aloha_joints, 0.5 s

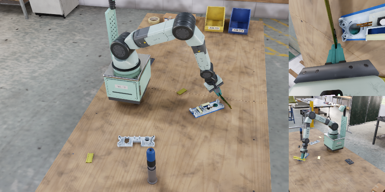R joints 9 58 19 108 -8 -6 -120, 524 77 54, 36 28 -89, -72 -52 -45, 5. Camera 522 -1309 1183, -24 72 -65, 96 27 -5
[0.161, 1.011, 0.331, 1.893, -0.143, -0.108, -2.089, 0.05]

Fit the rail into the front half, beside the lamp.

[0.023, 0.990, 0.170, 1.656, 0.032, 0.252, -1.864, 0.00]
